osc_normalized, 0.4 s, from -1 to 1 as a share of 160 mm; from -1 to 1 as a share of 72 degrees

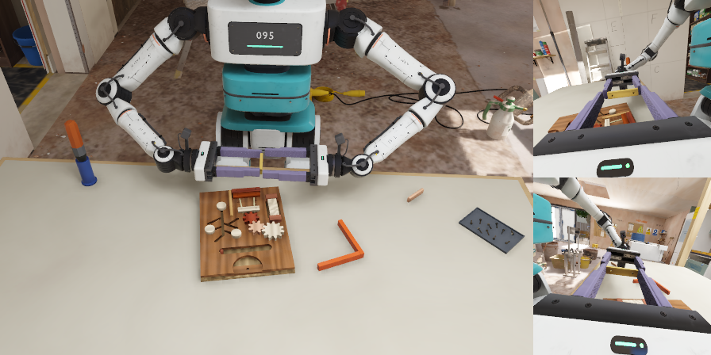R 359 -11 149, 0 100 0, 100 0 2, 73. L 361 22 151, 0 -100 -1, -100 0 0, 87. Base. Camera 1364 77 975, -75 -4 -66, -6 100 0

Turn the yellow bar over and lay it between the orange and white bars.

[0.017, -0.025, -0.047, -0.146, 0.010, -0.005, -0.08, -0.031, 0.405, -0.062, 0.180, 0.010, 0.023, 0.26, 0.000, 0.000, 0.000]
